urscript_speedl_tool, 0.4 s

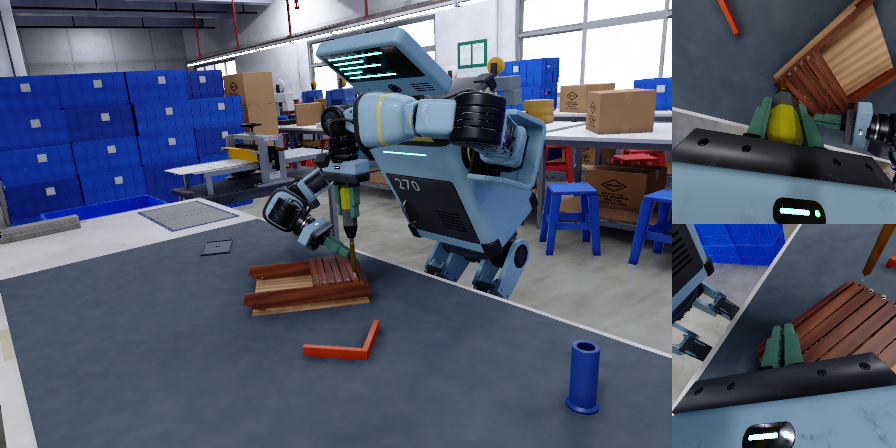R -8 433 1281, 80 50 -34, -39 0 -92, 4. L 7 281 1124, 0 100 0, -67 0 74, 33. Base. Camera 513, -2 27 96, 100 8 0

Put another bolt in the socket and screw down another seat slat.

speedl(in_tool([0.000, 0.000, 0.000, 0.00, 0.00, 0.00]), a=5) # right
rq_move(239) # right
speedl(in_tool([-0.002, 0.000, 0.011, 0.00, 0.00, 0.00]), a=5) # left
rq_move(252) # left
set_base([0.000, 0.000, 0.000])
